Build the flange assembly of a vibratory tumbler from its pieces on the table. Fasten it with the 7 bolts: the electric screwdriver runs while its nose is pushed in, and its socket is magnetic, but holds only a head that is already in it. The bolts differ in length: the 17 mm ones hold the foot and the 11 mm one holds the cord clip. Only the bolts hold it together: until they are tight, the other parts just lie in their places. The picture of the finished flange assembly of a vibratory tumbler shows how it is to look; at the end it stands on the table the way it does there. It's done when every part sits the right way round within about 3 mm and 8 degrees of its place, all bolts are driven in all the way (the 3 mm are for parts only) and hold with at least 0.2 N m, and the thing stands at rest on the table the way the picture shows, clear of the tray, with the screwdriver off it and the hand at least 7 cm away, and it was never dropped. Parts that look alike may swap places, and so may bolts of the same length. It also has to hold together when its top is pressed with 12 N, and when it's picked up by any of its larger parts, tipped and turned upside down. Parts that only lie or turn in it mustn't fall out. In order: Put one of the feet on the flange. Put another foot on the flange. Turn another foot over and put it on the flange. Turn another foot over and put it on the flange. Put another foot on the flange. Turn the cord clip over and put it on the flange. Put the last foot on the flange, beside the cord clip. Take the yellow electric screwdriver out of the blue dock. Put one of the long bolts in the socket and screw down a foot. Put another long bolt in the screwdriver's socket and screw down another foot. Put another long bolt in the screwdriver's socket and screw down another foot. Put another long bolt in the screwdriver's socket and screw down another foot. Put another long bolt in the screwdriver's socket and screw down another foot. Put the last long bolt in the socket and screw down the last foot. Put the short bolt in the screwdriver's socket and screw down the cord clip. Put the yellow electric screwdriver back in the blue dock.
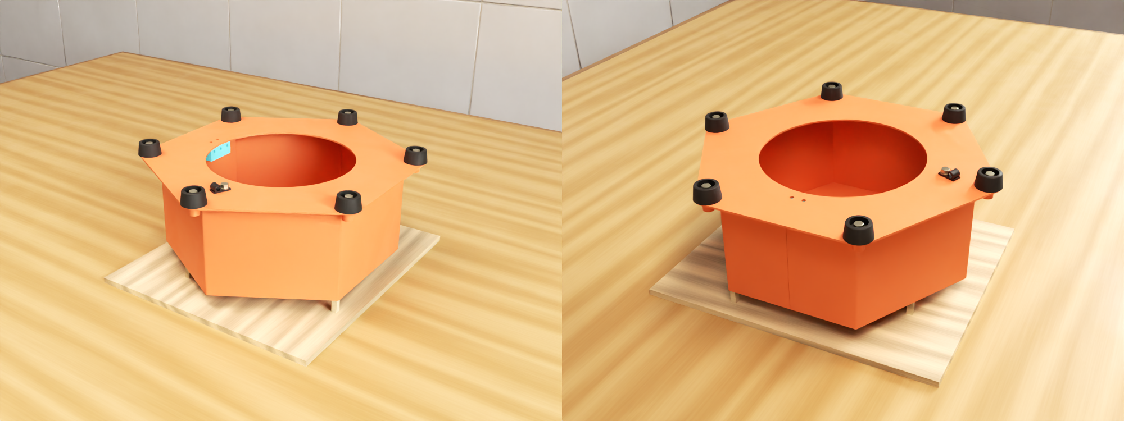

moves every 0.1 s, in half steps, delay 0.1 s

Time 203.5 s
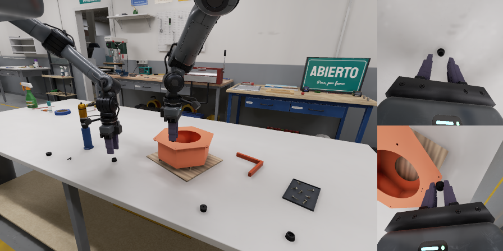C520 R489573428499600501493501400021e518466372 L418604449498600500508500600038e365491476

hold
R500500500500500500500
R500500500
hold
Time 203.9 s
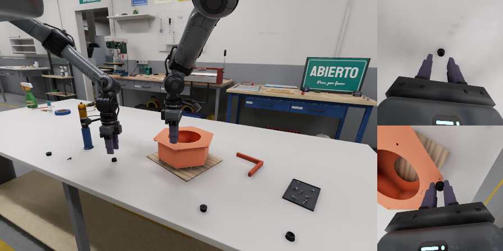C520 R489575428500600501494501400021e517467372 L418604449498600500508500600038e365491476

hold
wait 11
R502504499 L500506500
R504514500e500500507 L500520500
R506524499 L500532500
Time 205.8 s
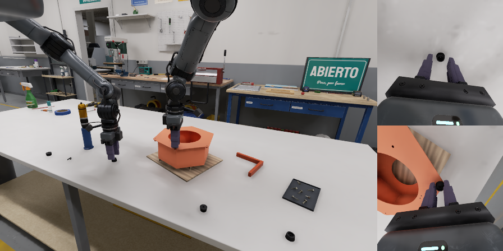C520 R490581428499600501494501400021e517468374 L417612449498600500508500600038e366495471

R500506500 L500514500
R500506500 L501512502
hold
hold
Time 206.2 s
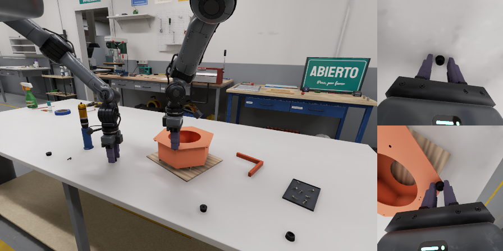C520 R490582428499600501494501400021e516469374 L417616450498600500508500600038e366497469

L499500498500500500476
hold
L500500500
hold
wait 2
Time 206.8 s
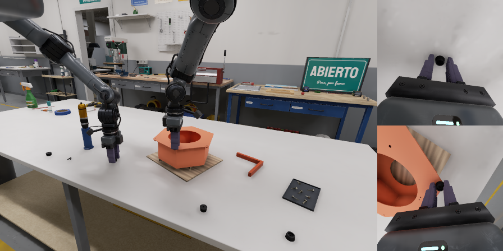C520 R490582428499600500494500400021e517469374 L417616450498600500508500600025e366497469

R500504500500500500514
R500504500500500500509
hold
L500500500500500500490
hold
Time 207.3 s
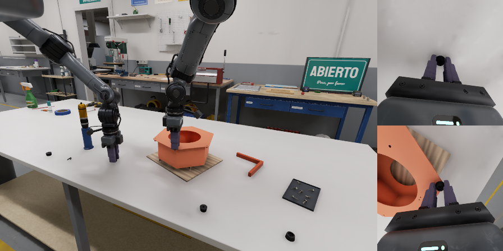C520 R490582428499600500494500400028e516469375 L417616450498600500508500600022e366497469

hold
hold
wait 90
R500490500 L500492500
R502472499 L499476498e501482516
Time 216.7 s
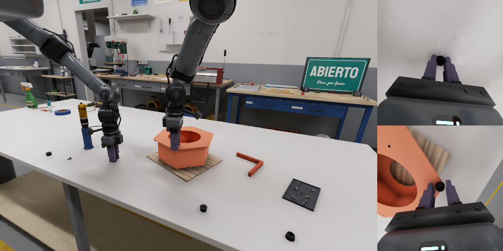C520 R490582428499600500494500400030e516469375 L417616450498600500508500600021e366497469

R520462497 L500452500
R555464490 L504428502
R583474482 L505412504
R600482479 L508404505
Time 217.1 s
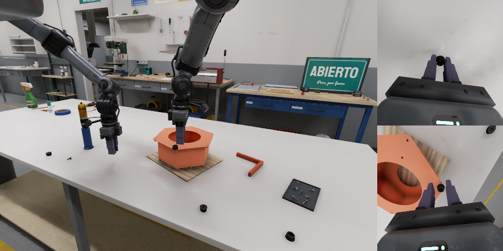C520 R498575426499600501494501400030e518464370 L417603450499600501508500600021e365492475

R606488477 L507404507e500450538
R607490476 L507404507
R605492473 L506404506
R602492468 L505406504
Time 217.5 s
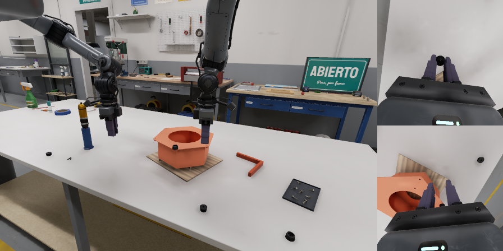C520 R521572421499600501494500400030e519460363 L419582451499600500508500600021e363481484

R600492460 L504406507e514428527
R597492455 L507402507e527396528
R592488448 L507398507e528384523
R584484439 L504400507e515398517
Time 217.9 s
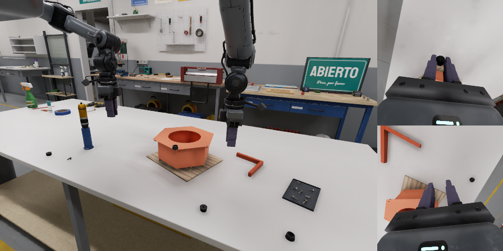C520 R543570412499600501494500400030e520458360 L420560452499600501508499600021e365466490

R578482429 L503402505e509404511
R571482421e500484474 L504410502e506412506
R563484415 L504420500e506418499
R554486413e497486472 L506432501e506422494
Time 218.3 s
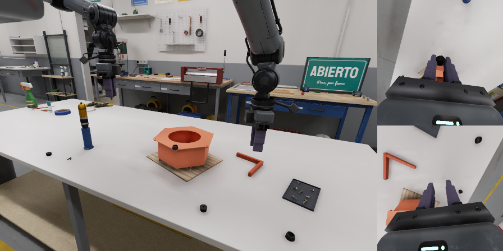C520 R558567398499600500494500400030e520455354 L421542453499600500508500600021e367444493

R546494406 L504450502e503436493
R539494399 L499466498e499456494
R540486400 L501476502
R534488399
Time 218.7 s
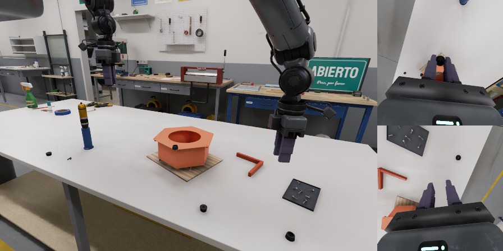C520 R570564375499600500494500400030e518453348 L422529454498600500509500600021e368430492

R529488398
R525492400
R522492409
R514494423
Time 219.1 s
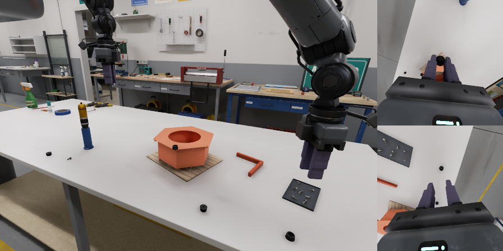C520 R576562352499600500494500400030e517452341 L422528454498600500508500600021e368429492

R508496441
R506496461
R505496478
hold
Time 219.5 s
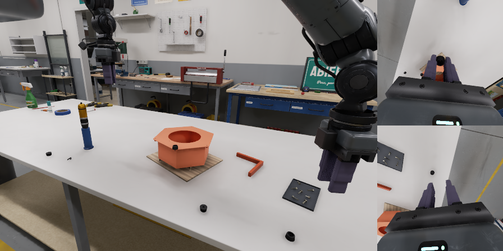C520 R578561341499600501494500400030e516452339 L422529454498600500508500600021e368429492

hold
hold
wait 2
B504498498
B513494495
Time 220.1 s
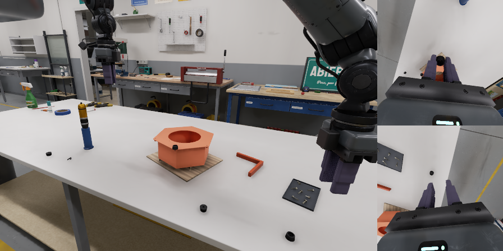C520 R579561340499600500494500400030e516452338 L422529454498600500508500600021e368429492

B524488491
B533483487
B540480483
R502500499 B547476480
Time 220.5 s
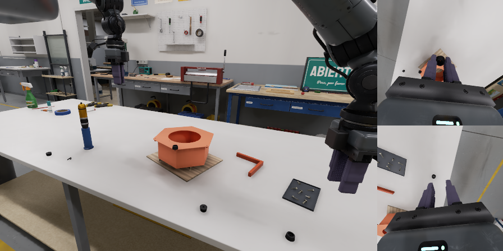C520 R585561341499600500491500400030e523452341 L431529459498600500511500599021e379429498

B553473479
B556471478
B557471476
B557471476
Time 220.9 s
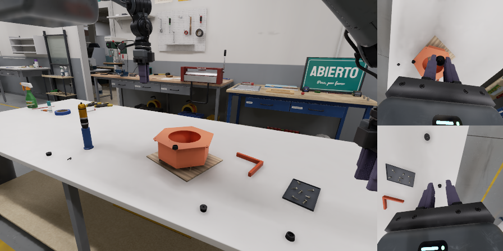C520 R603561343499600501485500401030e540452347 L457528471498600500517500598021e406429513

B556471477
B553473479
B548476480
B540480483
